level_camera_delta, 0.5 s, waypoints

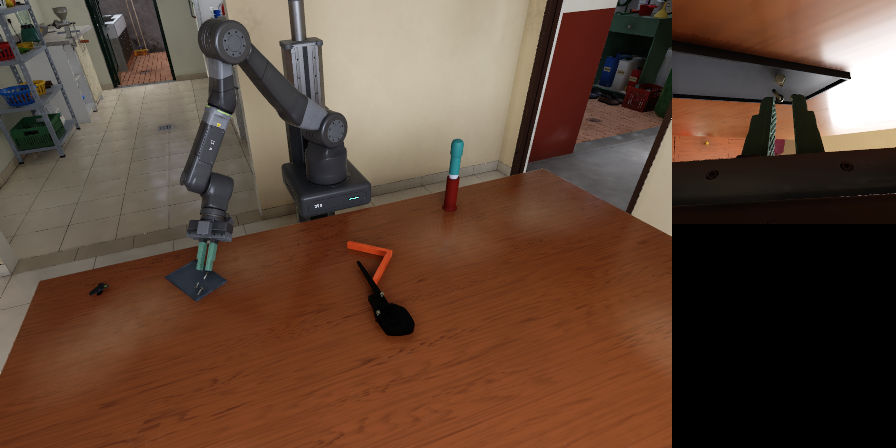R -381 667 839, -11 67 -73, 99 -1 -16, 14. Base. Camera 703, -2 55 84, 100 4 0

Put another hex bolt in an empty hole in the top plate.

R498510505499502500500 B500500500
